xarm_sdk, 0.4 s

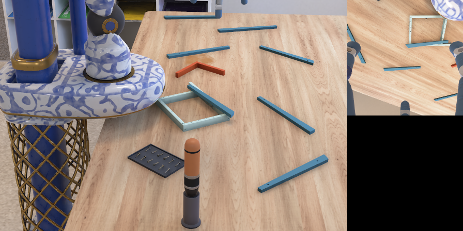R 392 -60 403, 0 0 -100, 0 100 0, 142, tips 0 -82 147, 71 41 147, -71 41 147. Base. Camera 386 -1619 903, -7 87 -48, 100 8 0
arm.set_servo_cartesian([392.2, -59.8, 402.8, 180.0, -0.1, -180.0])
arm.set_gripper_position(850)
arm.move_thumb(0.0, -81.8, 146.7)
arm.move_index(70.8, 40.7, 146.7)
arm.move_middle(-70.7, 40.7, 146.7)
base.move(0.0, 0.0, 0.0)

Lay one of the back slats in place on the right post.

arm.set_servo_cartesian([391.2, -59.4, 402.9, 180.0, 0.0, -180.0])
base.move(18.5, -13.0, 0.0)
